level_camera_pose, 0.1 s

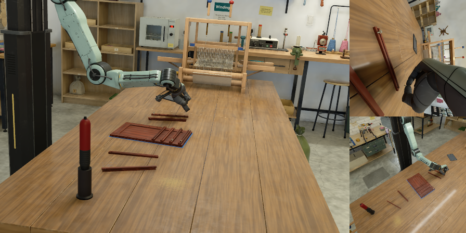R 103 530 1972, 62 77 13, -16 -3 99, 0, tips 23 47 128, 25 67 130, 8 53 82, -13 49 72. Base. Camera 566, 2 28 96, 100 -7 0
R526632743562577513484497599000t500500500i500500500m500500500r500500500 B500500500

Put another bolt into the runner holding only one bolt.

R526635741569572512485498599000t500501499i500499499
